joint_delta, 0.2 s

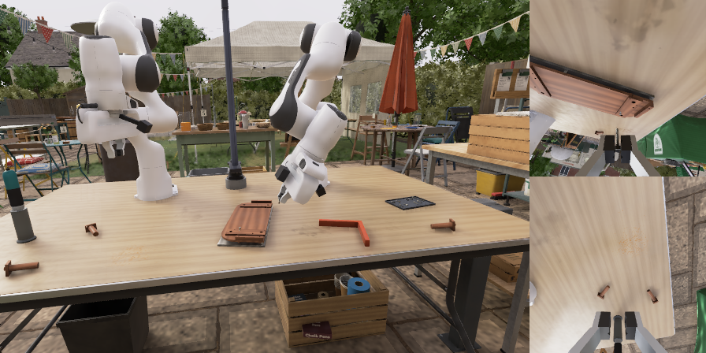R joints 24 -11 -20 140 -5 50 -66, 519 -329 271, 0 0 -100, 96 -28 0, 15. L joints -14 24 35 129 34 34 -96, 548 118 120, -13 -51 -85, 98 3 -17, 6. Camera 1301 -38 380, -96 13 -25, 14 99 -3

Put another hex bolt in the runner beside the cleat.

R500500500500501500499500 L548536484447400516466494
